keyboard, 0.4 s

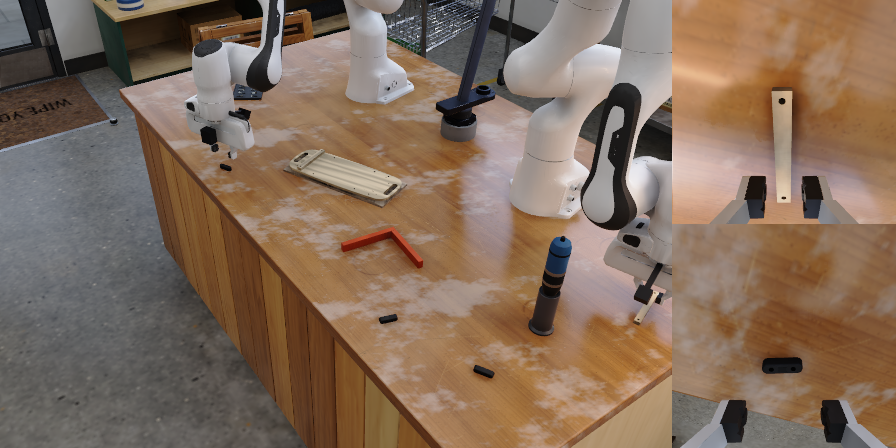R -310 859 1457, 0 100 0, 82 0 -57, 50. L 599 879 919, 0 100 0, -77 0 64, 23. Camera 917, -1 60 80, 100 2 0

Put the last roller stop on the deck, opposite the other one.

L> f19 s1
